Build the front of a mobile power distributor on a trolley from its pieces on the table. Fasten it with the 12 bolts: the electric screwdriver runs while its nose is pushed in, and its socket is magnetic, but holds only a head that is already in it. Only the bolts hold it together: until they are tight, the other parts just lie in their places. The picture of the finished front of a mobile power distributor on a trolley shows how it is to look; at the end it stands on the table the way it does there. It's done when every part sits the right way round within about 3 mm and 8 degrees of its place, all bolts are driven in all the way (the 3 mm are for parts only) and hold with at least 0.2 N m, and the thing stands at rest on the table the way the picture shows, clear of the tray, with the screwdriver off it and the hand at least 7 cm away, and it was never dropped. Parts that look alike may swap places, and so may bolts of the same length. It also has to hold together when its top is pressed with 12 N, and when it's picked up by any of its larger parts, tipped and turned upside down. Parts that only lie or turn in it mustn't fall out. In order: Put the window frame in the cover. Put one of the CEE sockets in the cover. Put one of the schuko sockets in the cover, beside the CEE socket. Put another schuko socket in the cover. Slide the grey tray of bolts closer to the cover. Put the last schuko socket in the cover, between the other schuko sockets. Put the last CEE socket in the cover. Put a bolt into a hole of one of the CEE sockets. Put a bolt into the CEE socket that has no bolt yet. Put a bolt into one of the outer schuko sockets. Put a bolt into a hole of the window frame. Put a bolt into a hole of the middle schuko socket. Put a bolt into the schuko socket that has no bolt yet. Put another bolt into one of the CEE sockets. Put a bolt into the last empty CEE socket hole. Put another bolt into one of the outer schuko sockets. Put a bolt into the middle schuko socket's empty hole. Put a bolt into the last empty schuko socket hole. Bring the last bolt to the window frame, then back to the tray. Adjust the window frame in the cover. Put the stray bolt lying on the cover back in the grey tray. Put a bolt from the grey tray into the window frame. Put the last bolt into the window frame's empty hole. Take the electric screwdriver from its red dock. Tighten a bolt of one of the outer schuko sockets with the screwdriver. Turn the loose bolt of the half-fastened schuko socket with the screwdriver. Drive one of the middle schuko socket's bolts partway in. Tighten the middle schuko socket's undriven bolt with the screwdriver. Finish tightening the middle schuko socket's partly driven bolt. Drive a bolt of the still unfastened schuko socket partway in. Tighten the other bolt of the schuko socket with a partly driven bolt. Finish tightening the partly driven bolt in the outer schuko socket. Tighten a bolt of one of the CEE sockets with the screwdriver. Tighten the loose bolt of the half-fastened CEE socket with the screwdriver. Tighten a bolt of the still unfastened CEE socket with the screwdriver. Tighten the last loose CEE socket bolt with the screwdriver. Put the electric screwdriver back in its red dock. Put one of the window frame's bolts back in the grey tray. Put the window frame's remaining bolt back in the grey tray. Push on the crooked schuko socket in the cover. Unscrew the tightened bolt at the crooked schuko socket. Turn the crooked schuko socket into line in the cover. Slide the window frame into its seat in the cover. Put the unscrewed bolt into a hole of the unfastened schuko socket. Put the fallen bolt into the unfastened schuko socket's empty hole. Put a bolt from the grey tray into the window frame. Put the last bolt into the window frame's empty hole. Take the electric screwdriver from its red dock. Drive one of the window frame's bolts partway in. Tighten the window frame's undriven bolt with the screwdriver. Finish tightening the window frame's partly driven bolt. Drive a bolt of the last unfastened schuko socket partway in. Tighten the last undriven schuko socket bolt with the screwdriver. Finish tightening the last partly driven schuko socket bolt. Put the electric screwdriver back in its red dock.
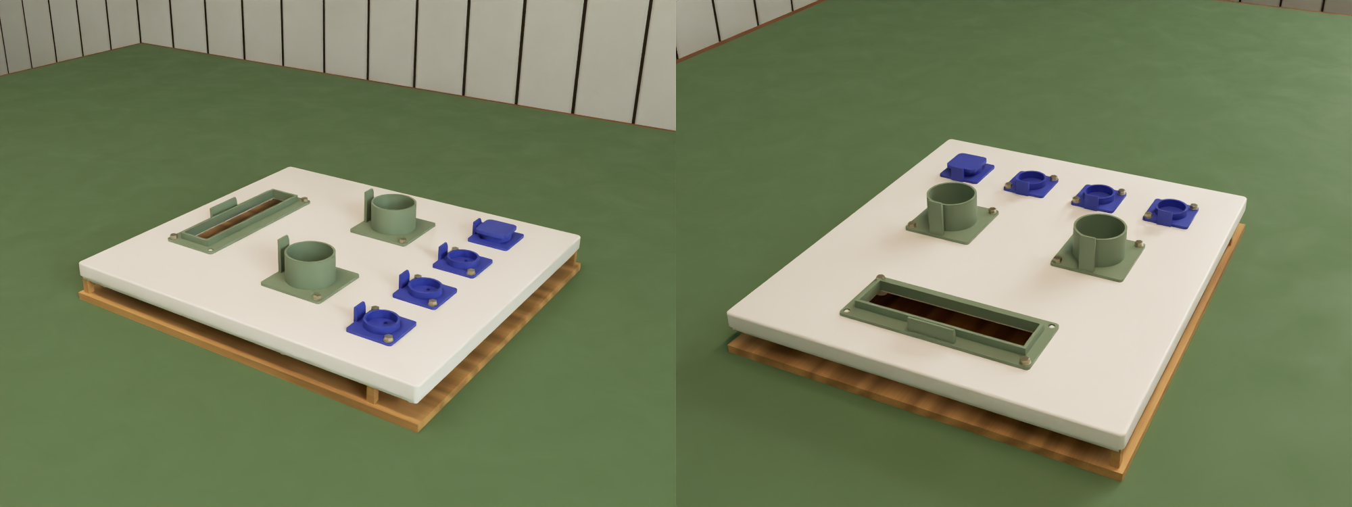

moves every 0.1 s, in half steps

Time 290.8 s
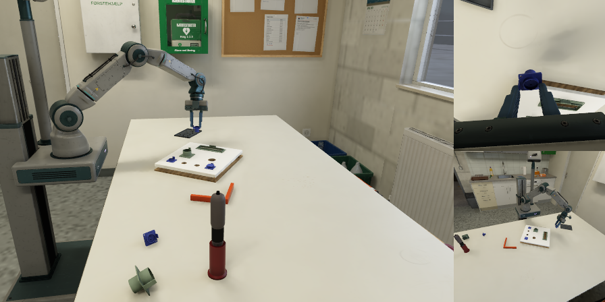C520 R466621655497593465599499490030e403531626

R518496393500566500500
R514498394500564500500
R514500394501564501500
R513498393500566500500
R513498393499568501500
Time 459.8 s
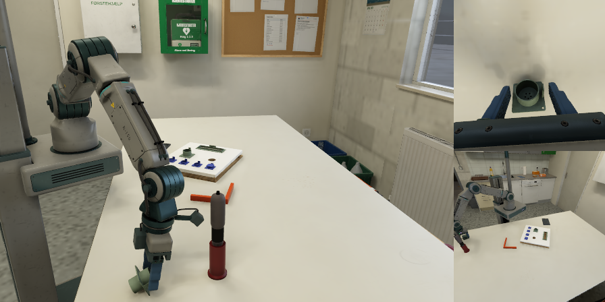C520 R463637404483598493537500407050e424521455

R500500500500500500460
R500500500499500501490
R499500501500500500490
R499500501500500500490
hold
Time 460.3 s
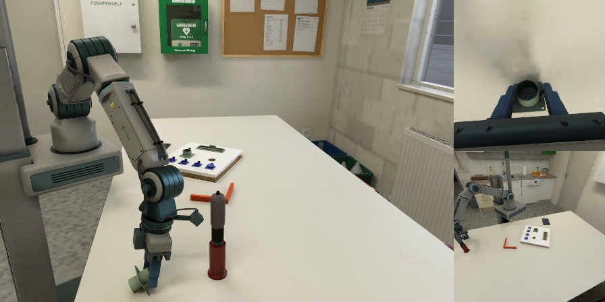C520 R462637404483598493537500407044e424521455

hold
hold
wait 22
R500496500
R500492500
R497486494500498500500
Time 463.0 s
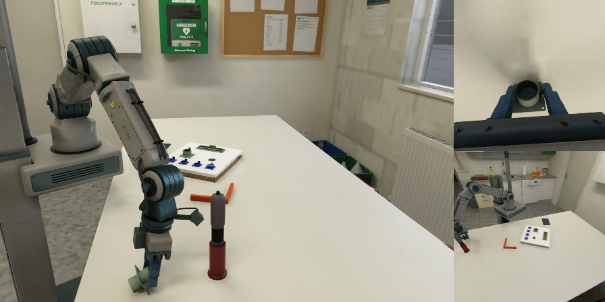C520 R462637404483598493537500407044e424521455

R491482487500496500500
R481482474500496500500
R476486465500494500500
R475496464500494500500
R477506467500494500500
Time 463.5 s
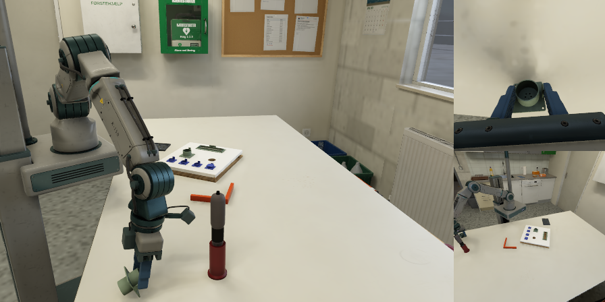C520 R458633398483598492542500409044e420520453

R485510478500496500500
R493510490
R499506499
hold
hold
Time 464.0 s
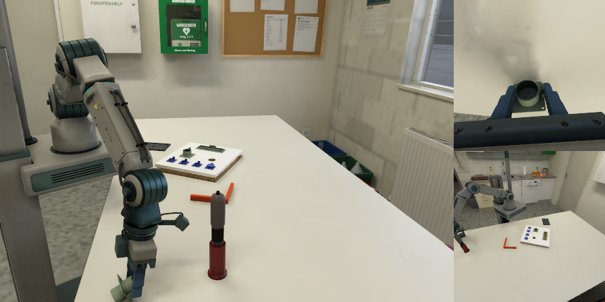C520 R456635395484598492543500410044e419522451

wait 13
R500500500
hold
hold
hold
R500502500
R501504501
R501506501
R500506500
R500506500
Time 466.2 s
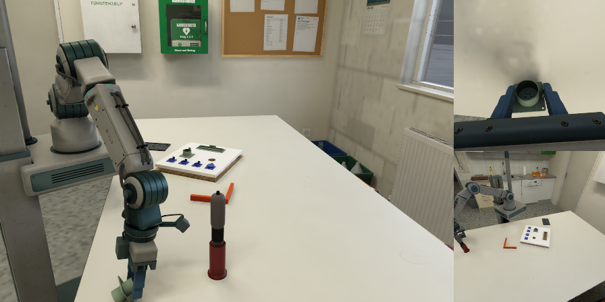C520 R456636395484598492543500410044e420523451

R500506500
R500504500
R499504499
R499504499
R500500500
hold
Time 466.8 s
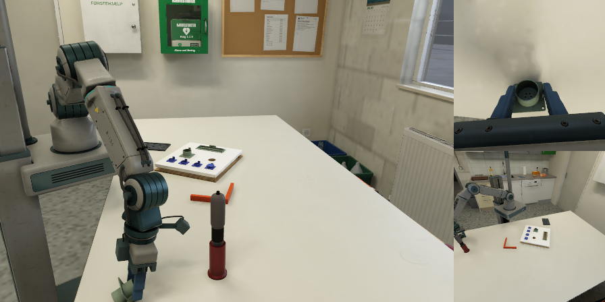C520 R456637395484598492543500410044e420524450

hold
hold
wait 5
R500500500500500500515
R500500500500500500513
hold
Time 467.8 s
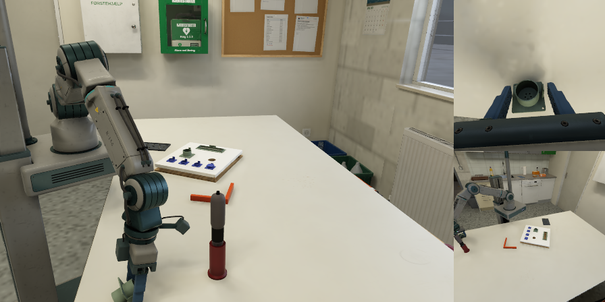C520 R456637395484598492543500410057e420524450

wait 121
R500496500
R501490501
R503482503
R504474504500504500500
R506470503499512499500
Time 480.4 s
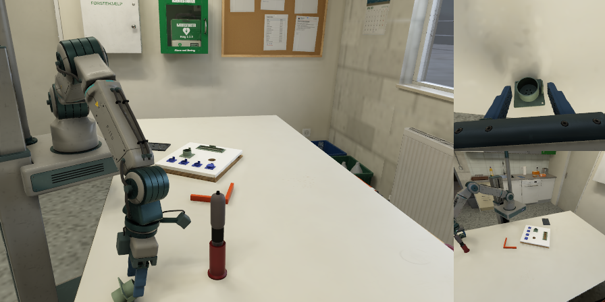C520 R457633395484598492541500409057e420522451

R506470503500524497508
R503474503502540496500
R503480503502556493500
R504488504502568493500
R504494504500574492500
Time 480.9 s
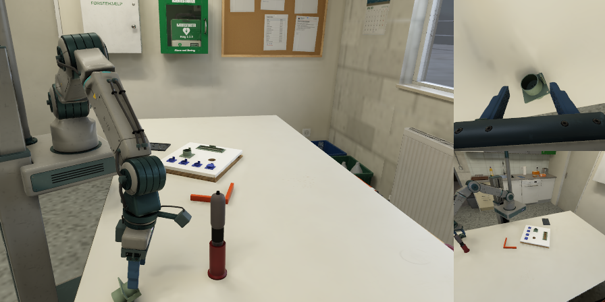C520 R458628396486599499504499400065e420519453

R503496503499574493500
R501496501498574491500
R503494500498576491500
R503494500496576493500
R503494500495576494500
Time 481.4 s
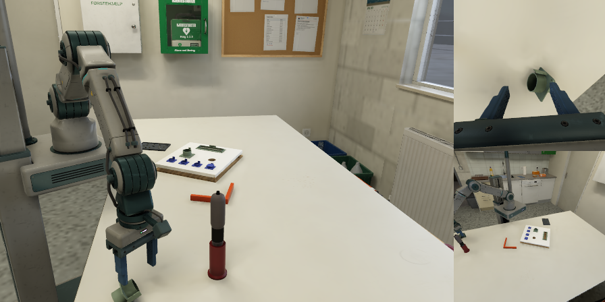C520 R458627396495600503440499420065e421518455

R503496500495576494500
R503496500493576495500
R501496499492574497500
R501494499492574497500
R500494497492576497500e516490520
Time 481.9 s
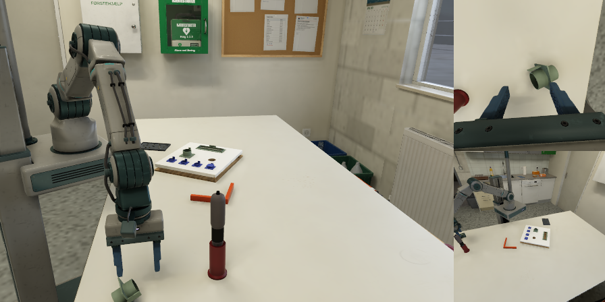C520 R459626395500600498403499476065e425515460

R499494499492576500500
R499494499490576501500
R500496500491576502500
R499496499491576502500
R499496499493574504500
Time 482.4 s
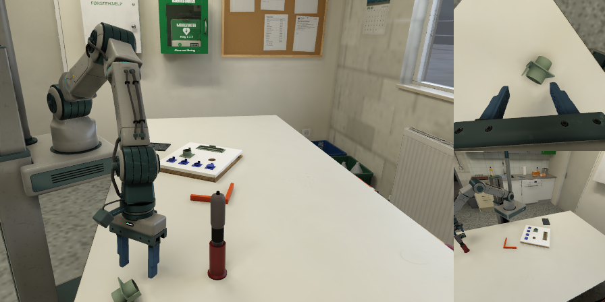C520 R458624395495600492413499550065e433515466

R497496500494574505500
R496498501494570505500
R496504501494562505500
R497508500496548504500
R496512498497534503500
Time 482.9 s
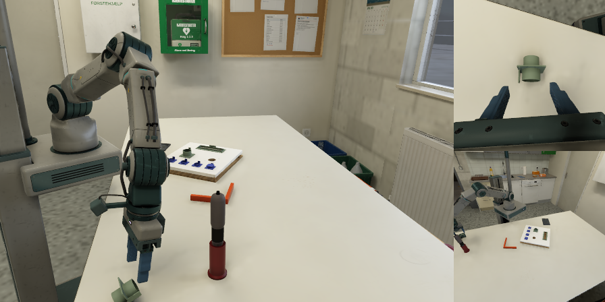C520 R457625395486599493451500587065e441521471

R497512497499518501500
R497510500500508500500
R499506501500502500500
hold
R500500500
hold
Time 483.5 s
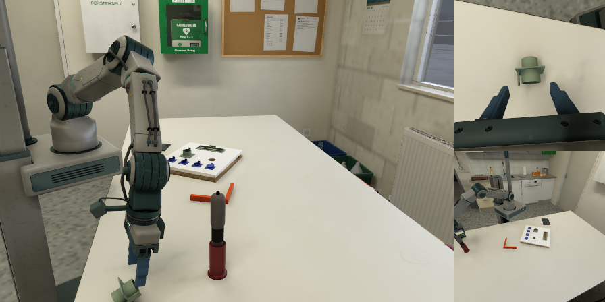C520 R457627395485599493456500590065e442523471

hold
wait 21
R500502500500500500496
R497510500
R497522500
R494534500
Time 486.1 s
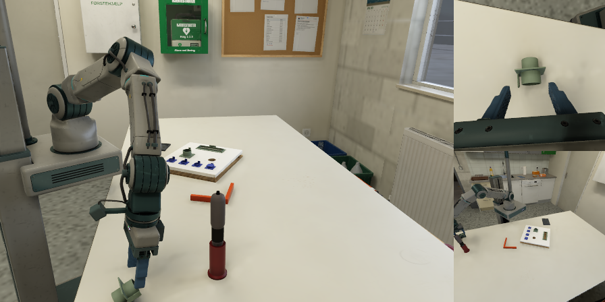C520 R456629395485599493456500590061e442524470

R494540500
R494538500
R496530498
R497518497
R499508499
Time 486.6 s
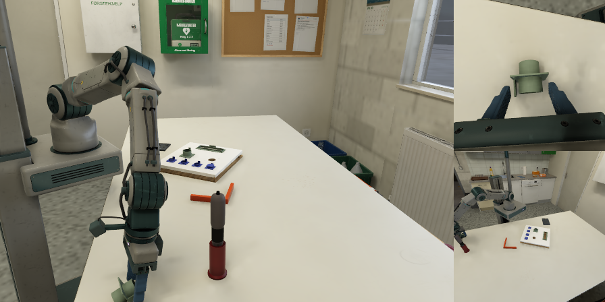C520 R455637394485599493456500590061e443529468

R499502499
hold
R500500500
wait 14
R500500500499500501460
R500500500499500501460
